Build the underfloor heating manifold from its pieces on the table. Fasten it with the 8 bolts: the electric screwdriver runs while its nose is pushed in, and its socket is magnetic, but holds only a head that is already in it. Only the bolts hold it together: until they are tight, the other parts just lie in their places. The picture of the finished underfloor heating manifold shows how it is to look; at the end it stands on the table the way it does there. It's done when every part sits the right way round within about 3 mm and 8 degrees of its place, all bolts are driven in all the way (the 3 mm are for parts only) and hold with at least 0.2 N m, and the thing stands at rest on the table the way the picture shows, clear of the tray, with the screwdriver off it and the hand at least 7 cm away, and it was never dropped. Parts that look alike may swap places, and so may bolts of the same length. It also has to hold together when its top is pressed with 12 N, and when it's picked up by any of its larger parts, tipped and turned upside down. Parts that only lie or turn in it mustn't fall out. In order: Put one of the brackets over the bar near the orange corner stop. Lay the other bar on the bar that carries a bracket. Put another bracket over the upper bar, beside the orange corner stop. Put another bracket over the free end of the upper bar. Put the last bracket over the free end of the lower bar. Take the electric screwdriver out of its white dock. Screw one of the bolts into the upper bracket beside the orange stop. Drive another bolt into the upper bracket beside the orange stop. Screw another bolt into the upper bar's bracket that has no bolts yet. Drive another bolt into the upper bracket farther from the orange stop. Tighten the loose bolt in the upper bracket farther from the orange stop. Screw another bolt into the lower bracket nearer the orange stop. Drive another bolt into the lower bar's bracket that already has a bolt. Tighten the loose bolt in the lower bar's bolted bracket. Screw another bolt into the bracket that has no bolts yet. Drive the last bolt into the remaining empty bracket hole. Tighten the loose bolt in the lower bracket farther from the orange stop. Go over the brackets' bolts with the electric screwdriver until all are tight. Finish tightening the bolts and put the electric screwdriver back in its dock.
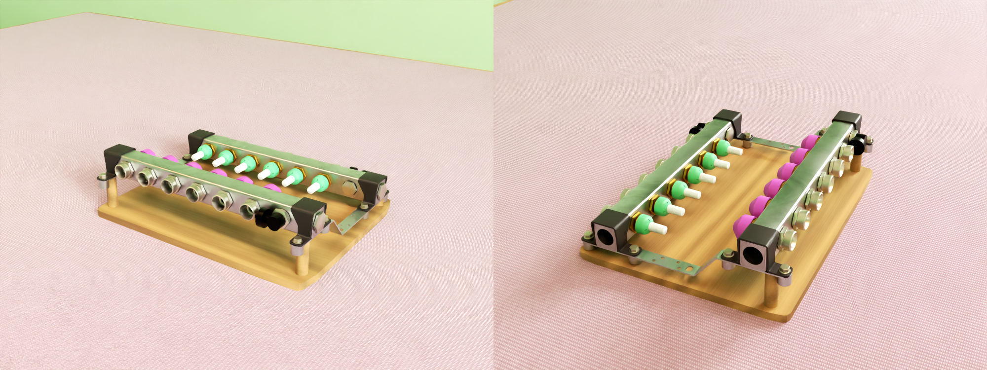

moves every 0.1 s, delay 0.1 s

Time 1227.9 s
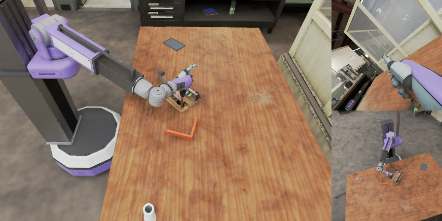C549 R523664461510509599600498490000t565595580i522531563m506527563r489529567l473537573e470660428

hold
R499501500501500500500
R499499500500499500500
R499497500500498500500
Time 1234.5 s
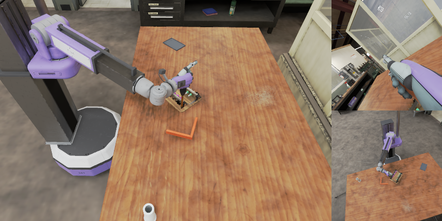C549 R522660461506509599600498494000t565595580i522531563m506527563r489529568l473537573e471655427

R517482517499497500500
R529494528500496500500
R536507535500495500500
R535515534500496499500
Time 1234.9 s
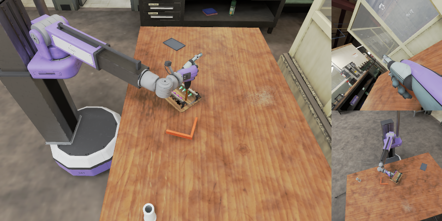C549 R531655470502509600600498498000t565595580i522531563m506527563r489529568l473537573e483653433

R527520527499497499500
R517520518499498500500
R508517509
R502513504
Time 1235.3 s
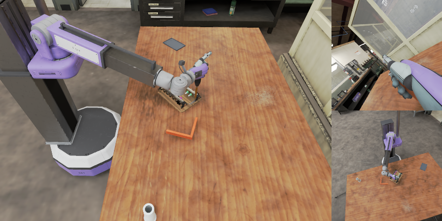C549 R541663480497509600600498503000t565595580i522531563m506527563r489529568l473537573e493660439

R499507501
hold
hold
hold
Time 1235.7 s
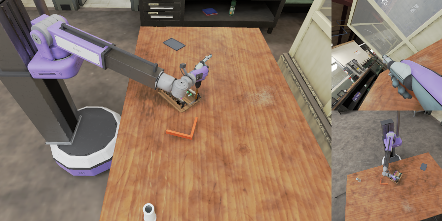C549 R541666480497509600600498503000t565595580i522531563m506527563r489529568l473537573e492662439

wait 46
R499500500
R499502500
R499503500
R499502500
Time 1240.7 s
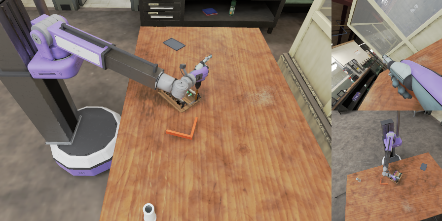C549 R541668480497509600600498503000t565595580i522531563m506527563r489529568l473537573e493663439

R498501499
R498501499
R499502500500500500500
R499503500501500500500
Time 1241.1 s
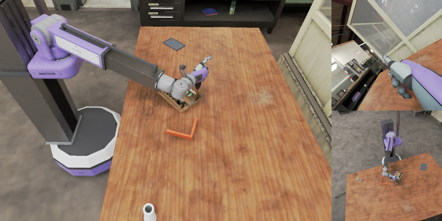C549 R541668480497510600600498503000t565595580i522531563m506527563r489529568l473537573e492664439

R500503500
R500503500501500500500
R500503500
R499503500
